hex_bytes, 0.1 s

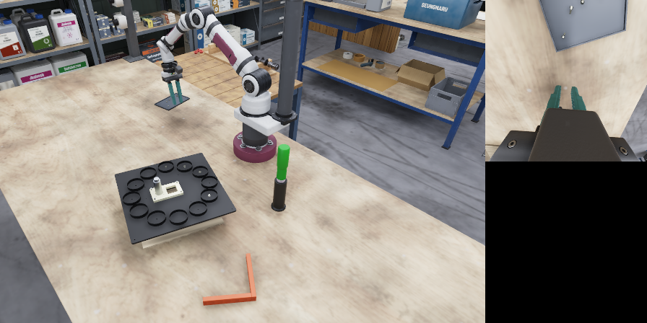R -288 738 1402, 12 98 -14, 84 -3 54, 20. Camera 810, 0 61 79, 100 -1 0

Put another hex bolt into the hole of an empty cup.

90986C80F811895810BF9
